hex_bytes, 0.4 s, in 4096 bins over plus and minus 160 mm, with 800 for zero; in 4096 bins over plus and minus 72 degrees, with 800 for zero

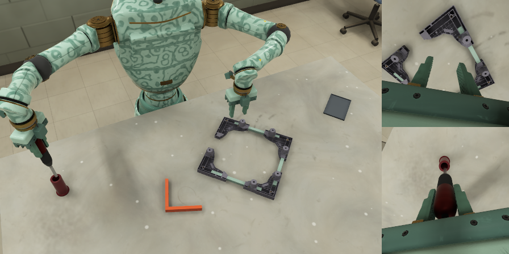R -476 824 630, 1 100 0, 20 0 98, 32. L 189 935 899, -1 100 0, 95 1 32, 46. Base. Camera 1086, 0 75 66, 100 0 0

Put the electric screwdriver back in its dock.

83C7F3855800800800FFF800800800800800800957800800800
